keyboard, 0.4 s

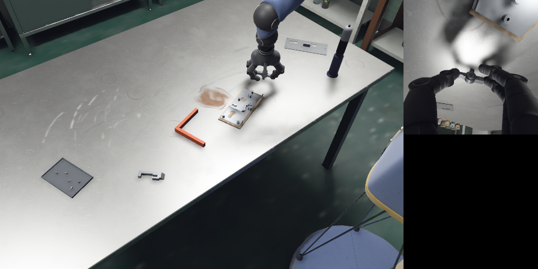R 260 966 1161, 13 94 32, -98 7 19, 46, tips 0 -35 176, 15 26 176, -15 39 178. Base. Camera 997, 0 76 65, 100 0 0

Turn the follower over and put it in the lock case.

> r5 x15 middle 0 -2 -1
